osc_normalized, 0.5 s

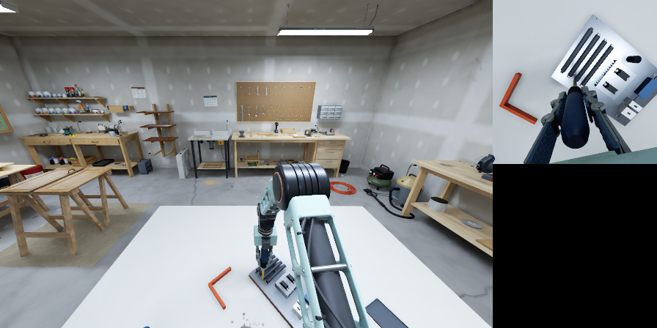R 551 55 156, 1 0 -100, 0 -100 0, 29. Base. Camera 12 135 851, 93 0 -37, 0 -100 0

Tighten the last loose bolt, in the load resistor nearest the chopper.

[-0.066, -0.013, 0.110, 0.000, 0.000, 0.000, 0.78, 0.000, 0.000, 0.000]
